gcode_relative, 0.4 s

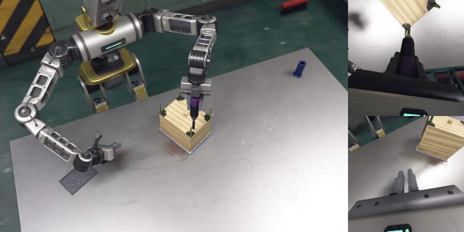R 431 -179 898, -35 74 -58, 72 60 34, 11. L 557 133 1099, 25 -18 -95, 62 78 1, 34. Base. Camera 1176 -326 2148, -49 29 -82, 52 85 -1

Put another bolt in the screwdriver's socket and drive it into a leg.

T1 G91 G1 X-8.4 Y-46.4 Z-19.1 A-9.6 B-8.7 C10.2 S10.7
T2 G91 G1 X-0.3 Y-0.6 Z-3.8 A0.0 B0.0 C0.0 S23.6
